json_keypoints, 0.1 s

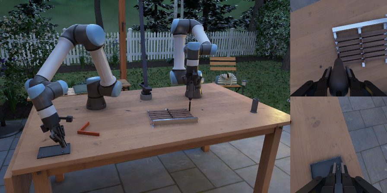R 636 -646 57, 19 31 -93, 96 -27 10, 9. L 405 179 199, 4 -1 -100, -34 -94 -1, 34. Camera 1639 -570 612, -90 31 -32, 32 95 1
{"right": {"points": [613.3, -683.6, 168.5, 621.7, -642.4, 55.3, 649.4, -650.1, 58.2]}, "left": {"points": [401.0, 180.2, 318.6, 396.3, 153.9, 198.5, 414.5, 204.9, 198.8]}}

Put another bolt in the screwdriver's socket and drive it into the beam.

{"right": {"points": [613.2, -683.5, 168.5, 621.3, -642.2, 55.2, 649.5, -650.0, 58.2]}, "left": {"points": [400.7, 180.0, 317.1, 397.9, 158.3, 197.0, 412.8, 200.1, 197.3]}}
